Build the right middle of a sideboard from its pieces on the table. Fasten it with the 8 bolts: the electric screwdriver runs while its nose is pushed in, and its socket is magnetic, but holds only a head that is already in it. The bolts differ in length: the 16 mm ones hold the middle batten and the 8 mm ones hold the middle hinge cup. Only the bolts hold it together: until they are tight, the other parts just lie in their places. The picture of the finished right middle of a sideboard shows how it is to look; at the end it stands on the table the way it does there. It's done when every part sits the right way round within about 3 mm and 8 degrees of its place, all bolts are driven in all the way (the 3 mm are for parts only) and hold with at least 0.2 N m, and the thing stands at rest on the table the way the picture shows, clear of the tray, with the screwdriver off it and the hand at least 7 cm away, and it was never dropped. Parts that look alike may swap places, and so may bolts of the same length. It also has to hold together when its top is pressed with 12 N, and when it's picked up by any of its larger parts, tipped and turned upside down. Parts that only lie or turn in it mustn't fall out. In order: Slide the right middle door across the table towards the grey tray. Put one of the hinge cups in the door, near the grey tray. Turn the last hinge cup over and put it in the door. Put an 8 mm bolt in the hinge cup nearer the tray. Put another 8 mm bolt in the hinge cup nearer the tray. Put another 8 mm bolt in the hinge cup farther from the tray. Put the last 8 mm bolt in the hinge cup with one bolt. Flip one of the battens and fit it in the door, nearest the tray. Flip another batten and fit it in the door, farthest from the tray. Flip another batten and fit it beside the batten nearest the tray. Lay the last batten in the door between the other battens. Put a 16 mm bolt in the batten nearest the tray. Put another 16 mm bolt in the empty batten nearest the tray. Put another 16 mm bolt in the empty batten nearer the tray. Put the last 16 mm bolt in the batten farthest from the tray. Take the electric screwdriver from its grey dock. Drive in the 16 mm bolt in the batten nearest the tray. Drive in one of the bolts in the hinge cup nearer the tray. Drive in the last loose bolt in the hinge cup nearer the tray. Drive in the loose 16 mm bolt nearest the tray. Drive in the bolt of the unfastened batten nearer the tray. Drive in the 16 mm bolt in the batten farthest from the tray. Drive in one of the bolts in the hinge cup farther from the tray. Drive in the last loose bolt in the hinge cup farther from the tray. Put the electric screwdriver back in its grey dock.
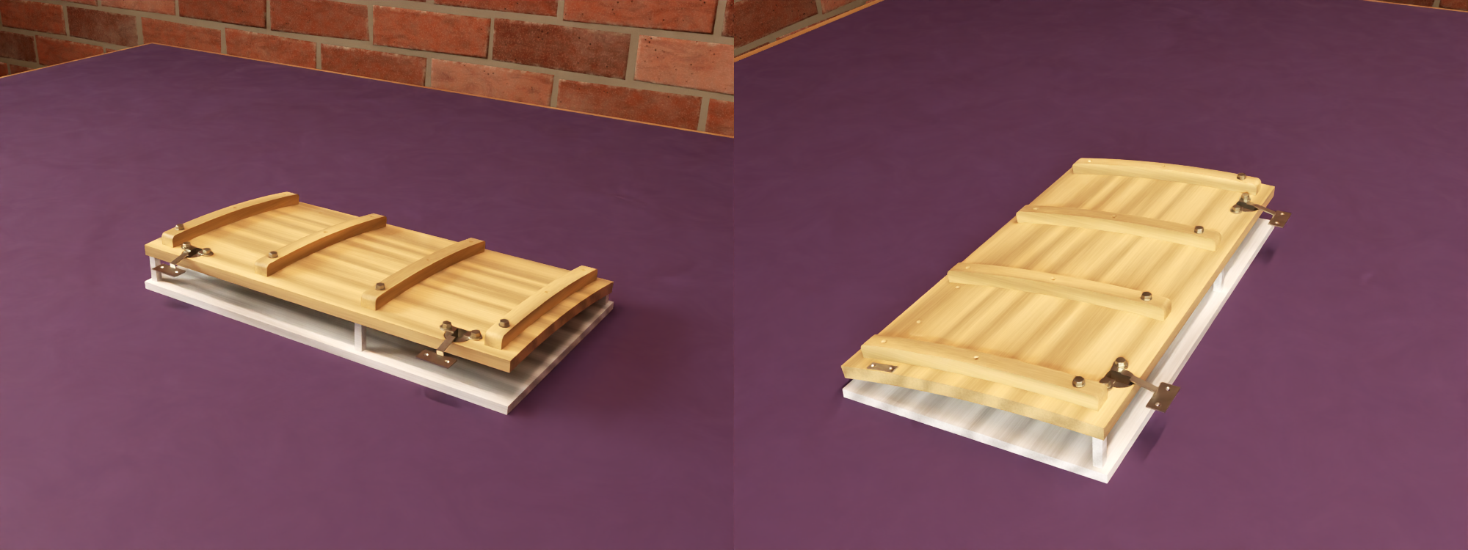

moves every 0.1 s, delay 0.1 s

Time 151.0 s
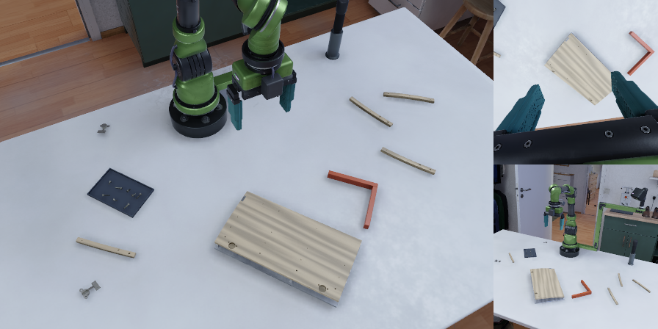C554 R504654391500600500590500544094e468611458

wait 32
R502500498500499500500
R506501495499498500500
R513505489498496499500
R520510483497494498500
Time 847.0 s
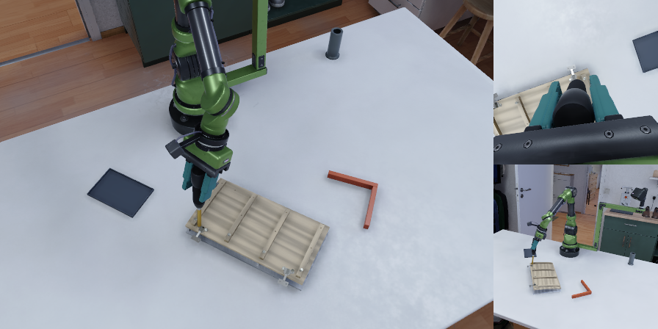C554 R469697374475592471422498562039e465611458

R496499495504500497500
R497499496503500497500
R497499496503500498500
R498500497502500498500
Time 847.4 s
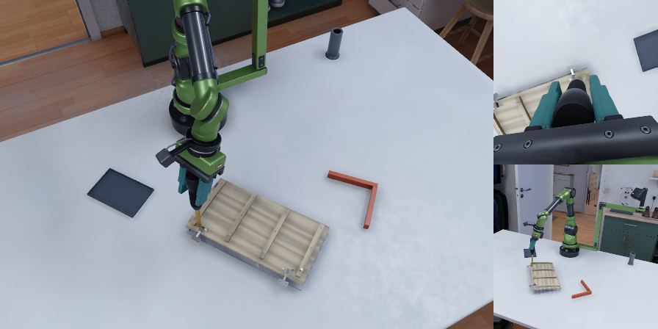C554 R467697372479595477422498562039e465611455

R498500498502500498500
R499499498
hold
R500499500
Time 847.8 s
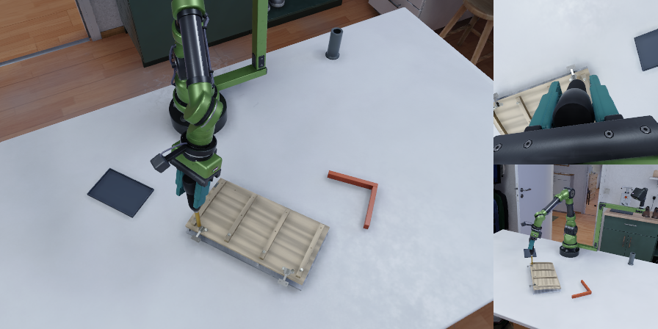C554 R467697371481596479422498562039e466611454

hold
hold
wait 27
R500500500
R500502500
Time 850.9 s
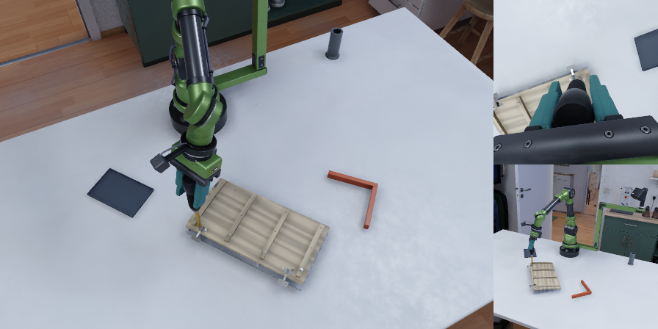C554 R467697371481596479422498562039e465611454

R500505500
R500507500
R500506500
hold
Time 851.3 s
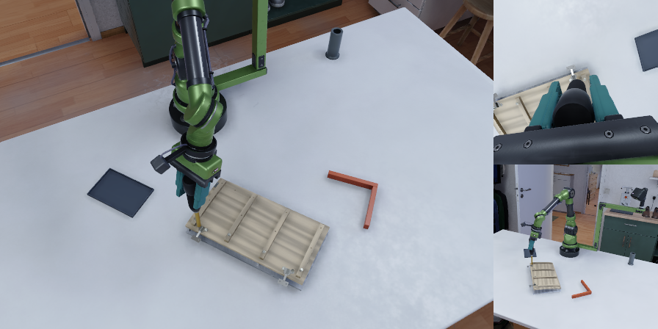C554 R466698371481596479421498562039e466612453

R500505501
hold
R500506500
hold
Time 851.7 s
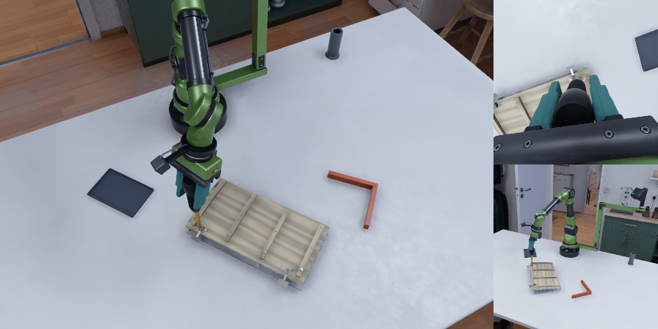C554 R467698371481596479421498562039e466612453

hold
hold
hold
hold
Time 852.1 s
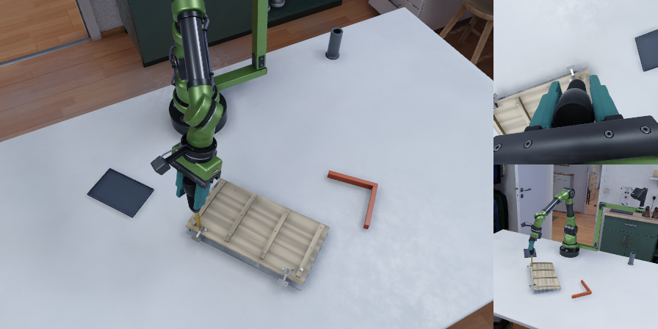C554 R467698371481596479421498562039e466612453

hold
hold
R500506501
hold
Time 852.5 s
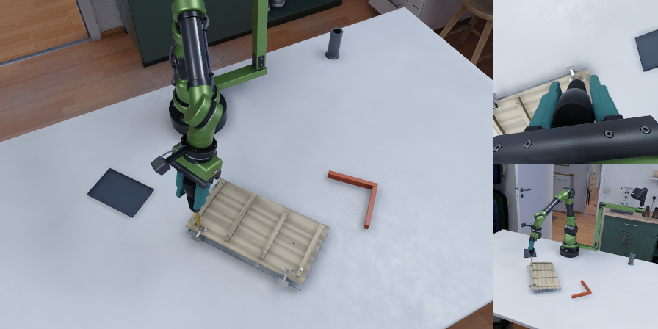C554 R467698371481596479421498562039e466612453

hold
hold
R500506500
hold
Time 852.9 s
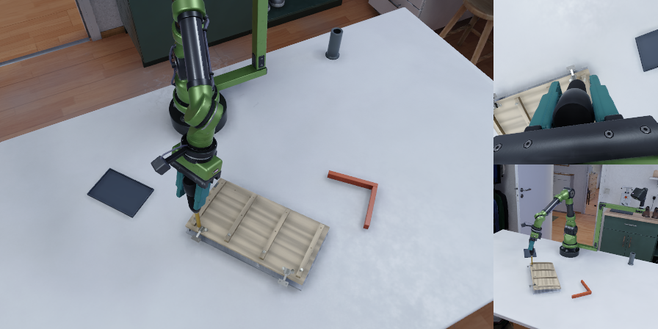C554 R467699371481596479421498562039e466612453

hold
hold
hold
hold
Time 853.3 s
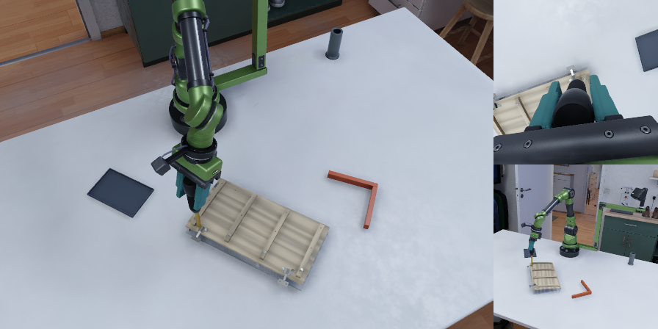C554 R467699371481596479421498562039e466612453

R500506501
hold
hold
hold
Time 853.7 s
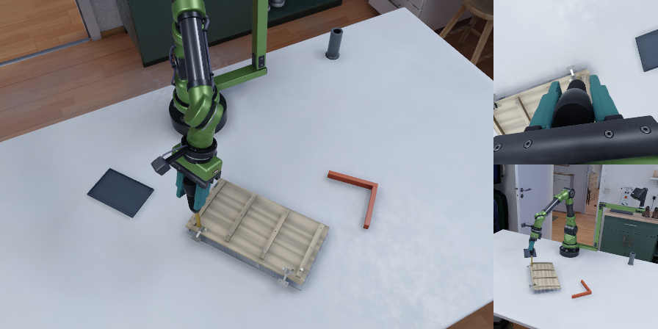C554 R467699371481596479421498562039e466612453

R500506500
hold
hold
hold
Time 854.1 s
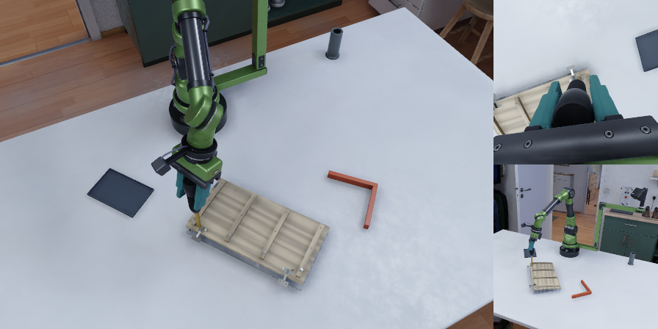C554 R467699371481596479421498562038e466612453

hold
R500506501
hold
hold
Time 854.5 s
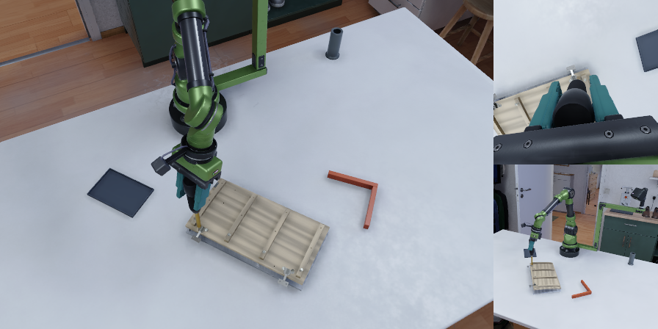C554 R467699371481596479421498562039e466612453

hold
hold
hold
hold
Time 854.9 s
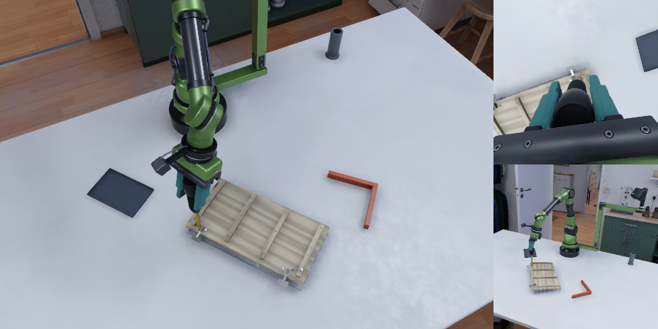C554 R467699371481596479421498562039e466612453

R500504501
R500502500500500501500
R502501499501500502500
R504501497503500504500
